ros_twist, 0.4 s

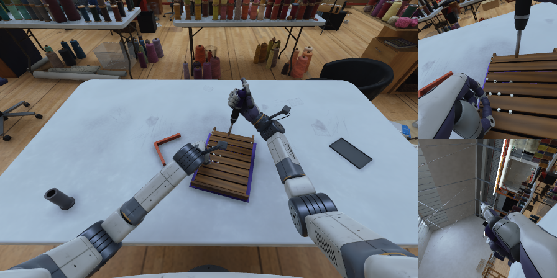R 666 -71 264, -16 88 44, 98 9 16, 0, tips 66 96 78, 21 39 80, 5 38 77, -11 36 73, -29 45 71. L 528 2 55, 8 -34 -94, -97 -24 0, 0, tips 18 -41 106, 20 -52 107, 7 -45 62, -10 -43 56, -22 -42 51. Base. Head 0 49. Camera 128 0 648, 65 0 -76, 0 -100 0

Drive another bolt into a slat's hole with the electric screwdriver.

right_twist: {linear: {x: -0.080, y: -0.095, z: 0.001}, angular: {x: -0.25, y: -0.13, z: 0.00}}
right_gripper: {position: 0.000}
right_thumb: {thumb_x: 0.000, thumb_y: 0.000, thumb_z: 0.000}
right_index: {index_x: 0.000, index_y: 0.000, index_z: 0.000}
right_middle: {middle_x: 0.000, middle_y: 0.000, middle_z: 0.000}
right_ring: {ring_x: 0.000, ring_y: 0.000, ring_z: 0.000}
right_little: {little_x: 0.000, little_y: 0.000, little_z: 0.000}
left_twist: {linear: {x: 0.000, y: 0.000, z: -0.002}, angular: {x: 0.00, y: 0.00, z: 0.00}}
left_gripper: {position: 0.000}
left_thumb: {thumb_x: 0.000, thumb_y: 0.000, thumb_z: 0.000}
left_index: {index_x: 0.000, index_y: 0.000, index_z: 0.000}
left_middle: {middle_x: 0.000, middle_y: 0.000, middle_z: 0.000}
left_ring: {ring_x: 0.000, ring_y: 0.000, ring_z: 0.000}
left_little: {little_x: 0.000, little_y: 0.000, little_z: 0.000}
cmd_vel: {linear: {x: 0.000, y: 0.000}, angular: {z: 0.000}}
head: {pan: 0.00, tilt: 0.00}
